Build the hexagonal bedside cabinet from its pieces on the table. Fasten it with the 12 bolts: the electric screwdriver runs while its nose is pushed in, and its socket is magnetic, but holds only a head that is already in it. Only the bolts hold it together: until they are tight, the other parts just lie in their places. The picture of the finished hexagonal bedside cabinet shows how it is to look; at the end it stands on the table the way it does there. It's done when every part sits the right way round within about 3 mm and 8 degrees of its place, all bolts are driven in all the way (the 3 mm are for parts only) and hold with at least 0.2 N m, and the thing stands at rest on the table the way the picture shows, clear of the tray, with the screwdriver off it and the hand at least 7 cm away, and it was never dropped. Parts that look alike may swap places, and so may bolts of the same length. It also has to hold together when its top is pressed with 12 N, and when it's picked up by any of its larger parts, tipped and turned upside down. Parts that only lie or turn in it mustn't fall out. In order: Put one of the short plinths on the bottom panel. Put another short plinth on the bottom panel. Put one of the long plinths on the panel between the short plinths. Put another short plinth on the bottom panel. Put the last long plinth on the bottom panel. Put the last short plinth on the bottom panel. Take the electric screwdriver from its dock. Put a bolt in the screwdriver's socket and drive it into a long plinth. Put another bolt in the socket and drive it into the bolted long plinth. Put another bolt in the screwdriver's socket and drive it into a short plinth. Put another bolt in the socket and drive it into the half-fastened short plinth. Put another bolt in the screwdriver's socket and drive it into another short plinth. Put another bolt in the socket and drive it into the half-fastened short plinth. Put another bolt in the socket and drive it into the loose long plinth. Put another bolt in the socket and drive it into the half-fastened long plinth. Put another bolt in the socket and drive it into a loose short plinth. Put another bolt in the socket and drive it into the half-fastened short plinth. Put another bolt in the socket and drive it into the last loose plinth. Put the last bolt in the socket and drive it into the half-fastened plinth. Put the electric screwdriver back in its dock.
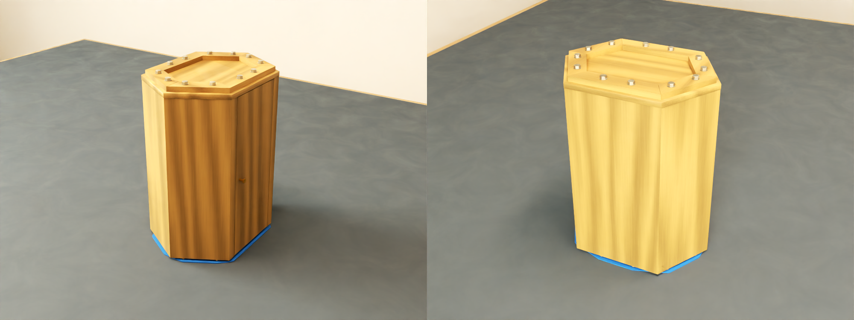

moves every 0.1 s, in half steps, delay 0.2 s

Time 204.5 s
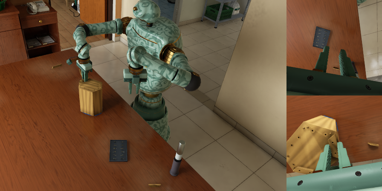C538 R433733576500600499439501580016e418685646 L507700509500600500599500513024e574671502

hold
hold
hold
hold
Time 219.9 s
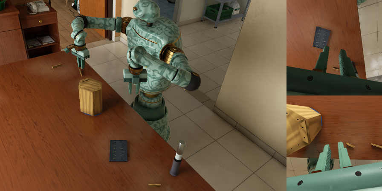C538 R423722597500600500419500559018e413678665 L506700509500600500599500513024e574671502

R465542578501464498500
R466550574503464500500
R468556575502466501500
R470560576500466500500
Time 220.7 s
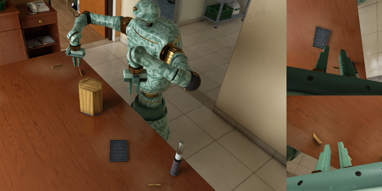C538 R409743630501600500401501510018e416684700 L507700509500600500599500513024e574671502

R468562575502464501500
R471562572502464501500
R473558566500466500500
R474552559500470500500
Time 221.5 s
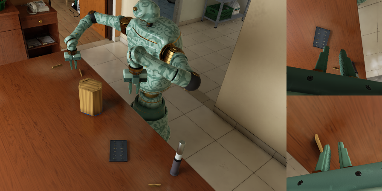C538 R396767656501600500406501465018e425690718 L506700509500600500599500513024e574671502

hold
hold
R500500500
hold
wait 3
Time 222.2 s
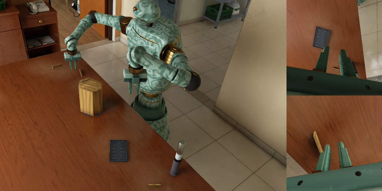C538 R396767657500600500407500464018e426690719 L507700509500600500599500513024e574671502

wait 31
R504500501500500500496
R510502506
R518508513
R529516522
R536522528
R541524532
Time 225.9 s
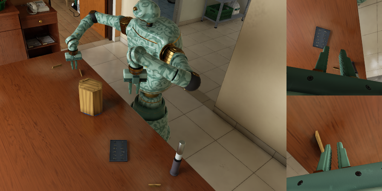C538 R398768659500600500407500464014e427690720 L506700509500600500599500513024e574671502

R536526525
R521528512
R507526504
R502522501
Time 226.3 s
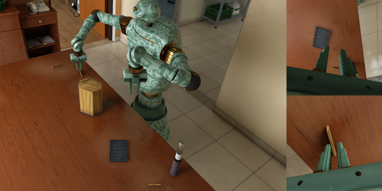C538 R406773664500600500407500464014e431690725 L507700509500600500599500513024e574671502

R502516501
R504508501
R507504501
R509500502
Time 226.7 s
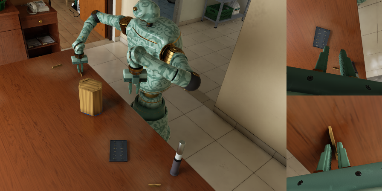C538 R407778665500600500407500464014e430691725 L506700509500600500599500513024e574671502

R509498505
R507498504
R506500502
hold
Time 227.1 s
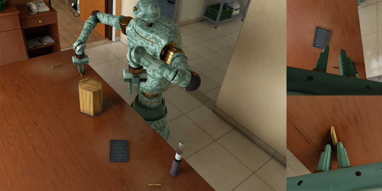C538 R408779665500600500407500464014e431691725 L506700509500600500599500513024e574671502

R502500501500500500505
R502504501
R502508501500500500504
R500508500
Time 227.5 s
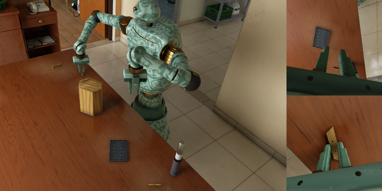C538 R409779666500600500407500464019e431691726 L507700509500600500599500513024e574671502

R502508501
R502506501
R502504501
hold
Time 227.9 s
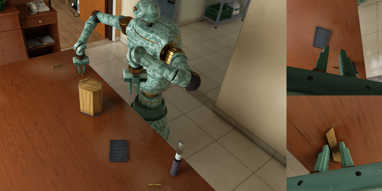C538 R409781666500600500407500464023e431692725 L506700509500600500599500513024e574671502

R499500502500500500505
R499500502500500500486
hold
hold
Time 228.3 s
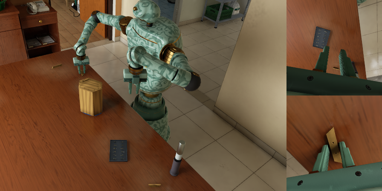C538 R409781666500600500407501464028e431692725 L507700509500600500599500513024e574671502

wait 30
R503498500
R503492500
R503484500
R504468493500506500500
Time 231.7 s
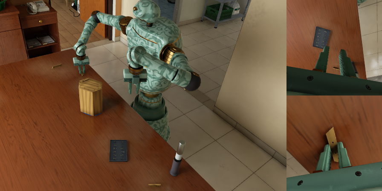C538 R409781666500600500407501464016e431692725 L506700509500600500599500513024e574671502

R507452482500514500500
R517438462500532500500
R529432441501548498500
R535428427501558498500
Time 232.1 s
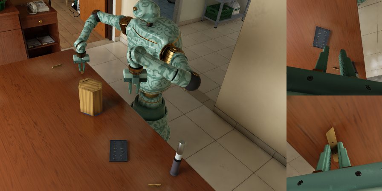C538 R410773663500600500404500471016e431690726 L507700509500600500599500513024e574671502

R536430426500560500500
R534430426500560500500e466492450
R531428426500562500500
R531430426500562497500
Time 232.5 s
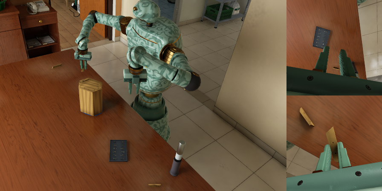C538 R417759648500600500401500513016e427690720 L506700509500600500599500513024e574671502

R534434426498560499500
R532432425500560500500
R534430426500562500500
R534428426500562500500
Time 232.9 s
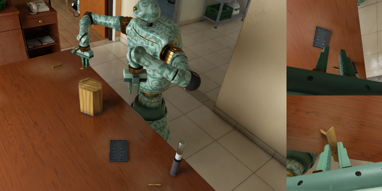C538 R424744633500600500416500555016e419688707 L506700509500600500599500513024e574670502

R535432427500562500500
R532442425498560499500
R530452421498560499500
R533464415500562500500
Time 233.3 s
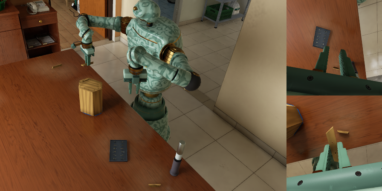C538 R431729617500600500449500586016e414685689 L507700509500600500599500513024e574670502

R538474409500562500500
R544482404500560500500
R551490402498560499500
R549496402497562500500
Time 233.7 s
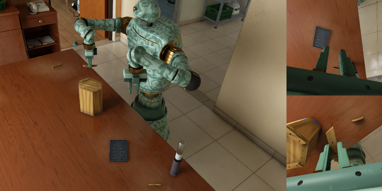C538 R438722598501600500492500600016e413684667 L506700509500600500599500513024e574670502

R539502407499560502500
R524520437499542502500
R512540473497520500500
R501540498
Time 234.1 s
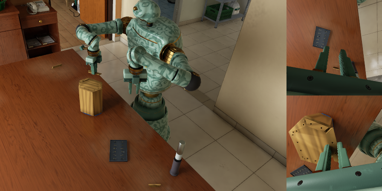C538 R447722578500600501534499594016e419685645 L507700508500600500599500513024e574670502

R497526503
R499512502500500500500
hold
hold
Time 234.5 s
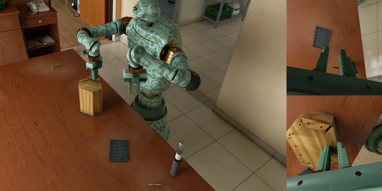C538 R447729577500600499539501592016e421690642 L506700509500600500599500513024e574671502

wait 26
R500502500
R501508498
R501514498
R500512500
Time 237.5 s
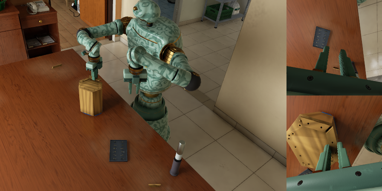C538 R447730576500600499539500592016e421691643 L507700509500600500599500513024e574671502

R498508499
hold
R500502497
R498500496
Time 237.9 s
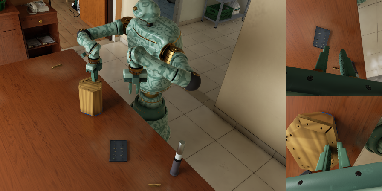C538 R447732576501600500539500592016e421692642 L507700509500600500599500513024e574671502

R498502496
hold
R500502500
R500504500
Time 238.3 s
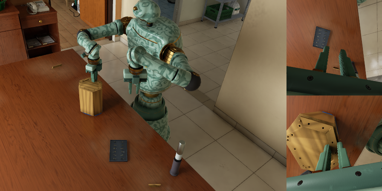C538 R447733575501600500539500592016e421692642 L507700509500600500599500513024e574671502

R499506502
hold
hold
hold
hold
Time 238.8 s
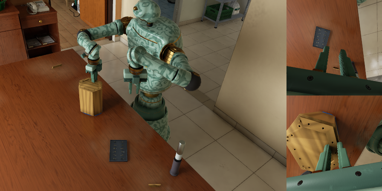C538 R447733575500600499539500592016e421693642 L507700509500600500599500513024e574670502

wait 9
R500502500500500500515
R500500500500500500508
R500498500
hold
hold
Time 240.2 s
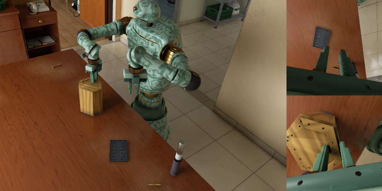C538 R447733575500600499539500592023e421693642 L506700509500600500599500513024e574671502

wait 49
R502496501
R502490501
R500474500
R499456502
R491454516500488500494
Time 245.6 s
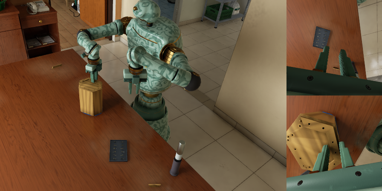C538 R447732575500600499539500592024e421692642 L507700509500600500599500513024e574671502

R476466540500466500500
R466480563500450500500
R460490576500440500500
R460494581500436500500
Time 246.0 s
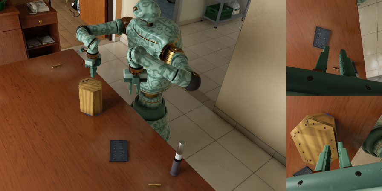C538 R445724579500600499528501596018e419686645 L507700508500600500599500513024e574671502

R462496583502434501500
R463500578502434501500
R464512574501434498500
R468526569501436498500
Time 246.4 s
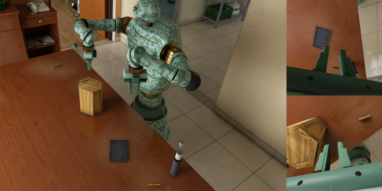C538 R436722595500600499483501599018e414682663 L507700509500600500599500513024e574671502

R471540562502436501500
R473552553502434501500
R475566545500434500500
R481578539500434500500
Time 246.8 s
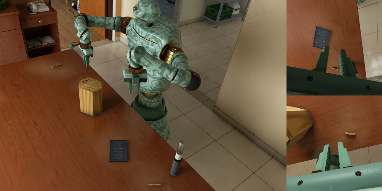C538 R429728610501600500439501580018e413681680 L506700509500600500599500513024e574671502

R485582537500436500500
R487582537500436500500
R486582538500434500500
R483580538499436502500
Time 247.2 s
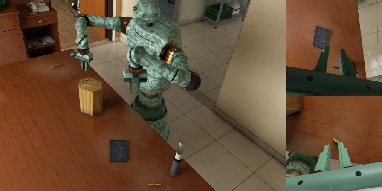C538 R425744619501600500409501542018e414686690 L506700509500600500599500513024e574671502

R482576534499438502500
R484562528500448500500
R489542519500464500500
R494524510500480500500
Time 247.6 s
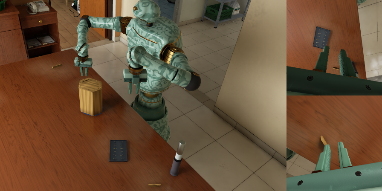C538 R421761626501600500400501496018e416691697 L506700509500600500599500513024e574671502

hold
hold
hold
hold
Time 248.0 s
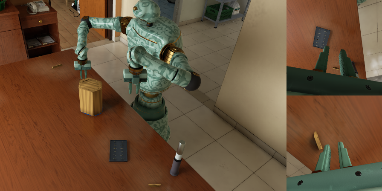C538 R419767629501600501402501478018e417693698 L507700509500600500599500513024e574671502

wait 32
R502500501499500502496
R506502502
R512504505
R525510508
